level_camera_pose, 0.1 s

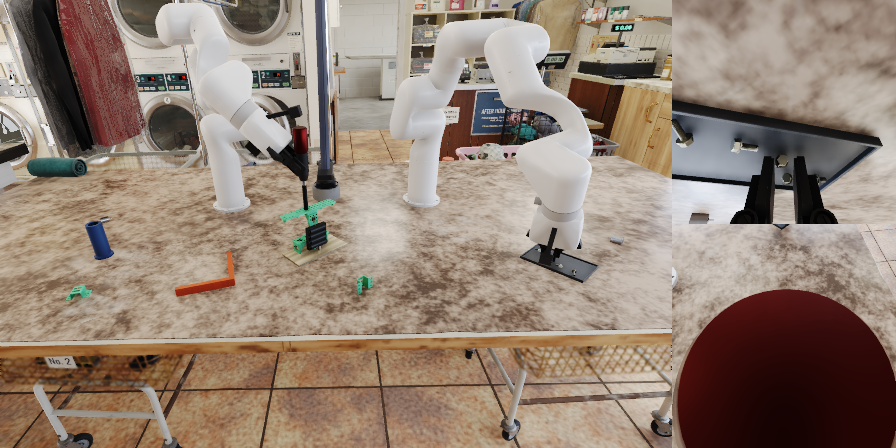R -105 279 898, 70 70 -10, -14 0 -99, 29. L 516 491 803, 24 91 35, -82 0 57, 14. Camera 525, -1 45 89, 100 3 0
R474570475570570490486500401029 L629623451524591535418500557014

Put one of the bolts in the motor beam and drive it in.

R474570475570571490486500401000 L629623451524591535418500558014
